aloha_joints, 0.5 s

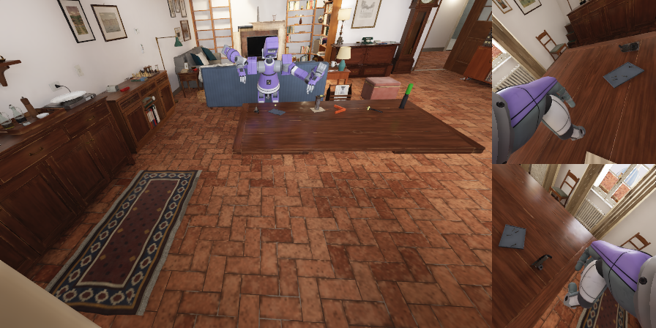R joints 29 125 13 124 105 -43 30, 470 -258 1020, 0 0 -100, 97 26 0, 17, tips 17 25 106, 17 69 107, 6 44 74, -10 40 66. L joints 91 46 -14 74 74 -99 -30, 587 356 953, -5 -6 -100, -77 64 0, 29, tips 15 -16 124, 15 -77 125, 7 -43 74, -10 -40 66. Torso joints 321. Base. Camera 2536 -90 1571, -80 -8 -59, -6 100 -5
[1.584, 0.810, -0.238, 1.296, 1.290, -1.727, -0.527, 0.30, 0.015, -0.016, 0.124, 0.015, -0.077, 0.125, 0.007, -0.043, 0.074, -0.010, -0.040, 0.066, 0.503, 2.175, 0.223, 2.164, 1.829, -0.744, 0.528, 0.18, 0.017, 0.025, 0.106, 0.017, 0.069, 0.107, 0.006, 0.044, 0.074, -0.010, 0.040, 0.066, 0.321, 0.000, 0.000, 0.000]

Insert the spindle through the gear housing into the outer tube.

[1.585, 0.810, -0.238, 1.291, 1.289, -1.726, -0.530, 0.31, 0.015, -0.017, 0.124, 0.015, -0.077, 0.125, 0.007, -0.043, 0.073, -0.010, -0.040, 0.067, 0.501, 2.177, 0.225, 2.164, 1.829, -0.743, 0.530, 0.17, 0.017, 0.024, 0.107, 0.017, 0.070, 0.107, 0.006, 0.044, 0.074, -0.010, 0.040, 0.066, 0.321, 0.002, 0.072, 0.002]
